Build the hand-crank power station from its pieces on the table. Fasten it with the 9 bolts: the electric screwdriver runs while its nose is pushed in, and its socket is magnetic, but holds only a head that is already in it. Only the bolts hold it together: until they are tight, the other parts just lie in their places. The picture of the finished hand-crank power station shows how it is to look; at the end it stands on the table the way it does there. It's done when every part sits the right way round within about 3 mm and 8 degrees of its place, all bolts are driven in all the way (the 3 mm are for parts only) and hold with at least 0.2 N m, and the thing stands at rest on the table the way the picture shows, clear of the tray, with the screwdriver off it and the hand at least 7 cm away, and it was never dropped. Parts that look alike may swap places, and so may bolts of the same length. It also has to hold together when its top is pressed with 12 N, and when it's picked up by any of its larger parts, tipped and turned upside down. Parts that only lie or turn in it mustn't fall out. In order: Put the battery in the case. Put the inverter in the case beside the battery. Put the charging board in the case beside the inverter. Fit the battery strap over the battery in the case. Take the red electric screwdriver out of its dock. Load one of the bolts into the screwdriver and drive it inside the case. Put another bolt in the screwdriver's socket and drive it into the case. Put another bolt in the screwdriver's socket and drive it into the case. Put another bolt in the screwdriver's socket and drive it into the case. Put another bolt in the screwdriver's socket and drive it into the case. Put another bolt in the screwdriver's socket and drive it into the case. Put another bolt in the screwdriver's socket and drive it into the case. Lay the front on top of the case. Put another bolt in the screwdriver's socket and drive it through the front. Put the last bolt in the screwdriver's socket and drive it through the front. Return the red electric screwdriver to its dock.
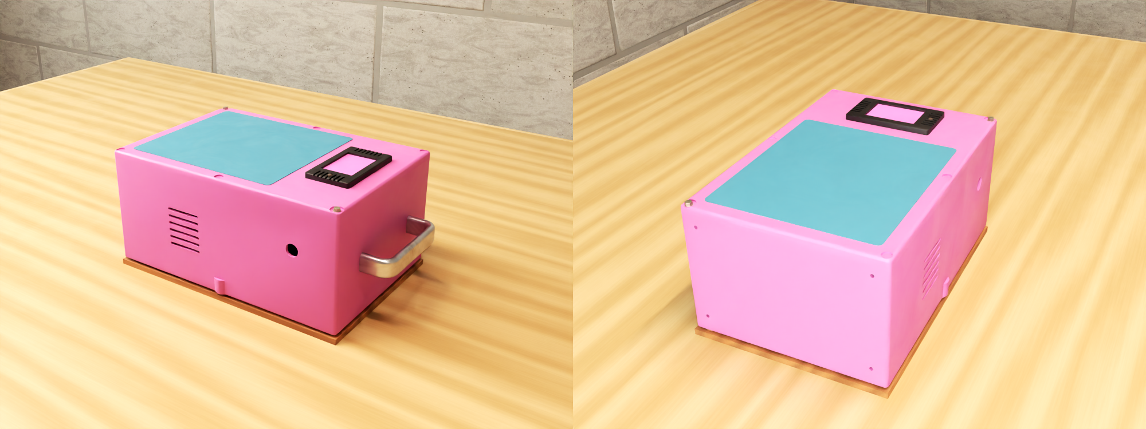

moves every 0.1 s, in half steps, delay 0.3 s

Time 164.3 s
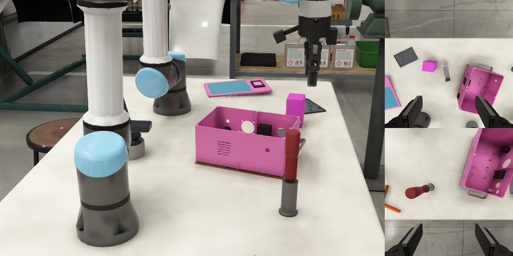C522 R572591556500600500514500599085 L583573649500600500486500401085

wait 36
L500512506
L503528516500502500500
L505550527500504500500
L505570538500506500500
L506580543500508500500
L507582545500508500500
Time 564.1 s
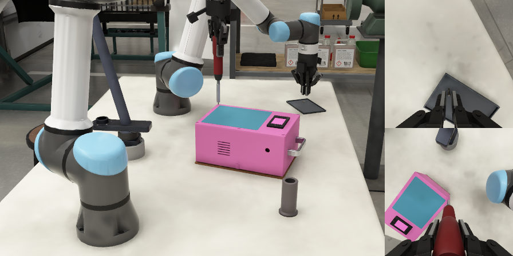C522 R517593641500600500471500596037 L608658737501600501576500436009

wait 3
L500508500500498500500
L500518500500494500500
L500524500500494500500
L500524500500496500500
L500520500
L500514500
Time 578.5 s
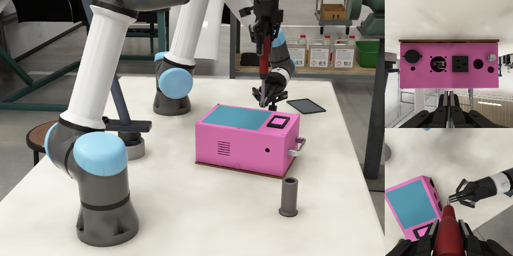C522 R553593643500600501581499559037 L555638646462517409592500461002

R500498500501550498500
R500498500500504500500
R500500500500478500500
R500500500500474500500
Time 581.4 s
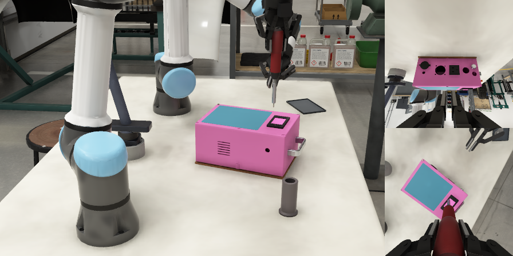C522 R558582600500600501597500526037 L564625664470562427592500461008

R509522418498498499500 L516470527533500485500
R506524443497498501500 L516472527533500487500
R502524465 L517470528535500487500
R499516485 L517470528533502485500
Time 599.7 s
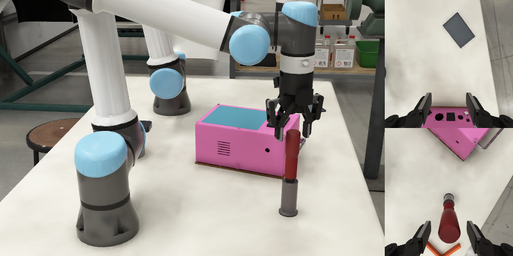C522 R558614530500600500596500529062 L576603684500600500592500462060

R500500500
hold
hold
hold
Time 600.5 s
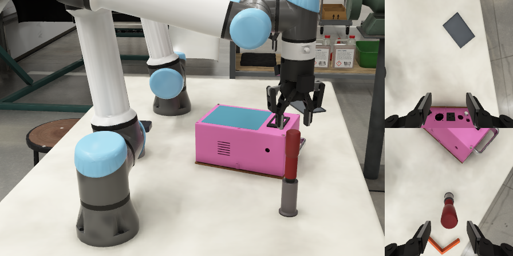C522 R558610531500600500596500529062 L576603684500600500592500462060

hold
hold
hold
hold
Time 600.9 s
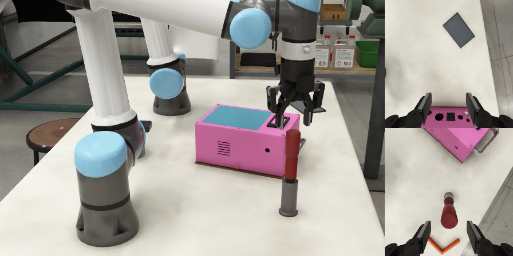C522 R558610531500600500596500529062 L576603684500600500592500462060

done
